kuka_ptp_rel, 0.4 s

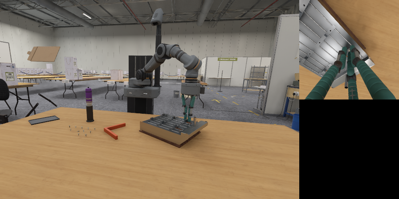R joints -37 -10 49 71 -21 70 -31, 509 427 836, 3 -1 -100, -86 51 -3, 13. Torso joints 676. Base. Camera 1297 353 1086, -97 -18 -19, -19 98 2

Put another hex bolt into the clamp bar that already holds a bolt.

PTP_REL {A1 -0.04, A2 -0.03, A3 -0.34, A4 -0.12, A5 -0.18, A6 0.56, A7 -0.13}
GRIP(21.3)
